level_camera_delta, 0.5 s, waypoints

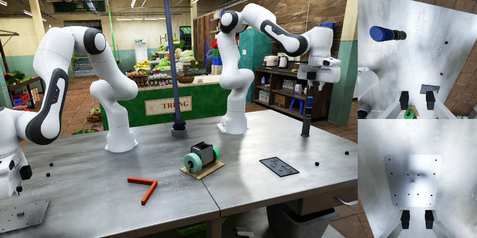R -567 441 649, 0 100 1, -31 -1 95, 24. L 676 231 1128, 1 100 0, 41 0 -91, 27. Camera 541, -1 31 95, 100 5 0

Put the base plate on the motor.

R498575488499502500510 L500500500500500500500
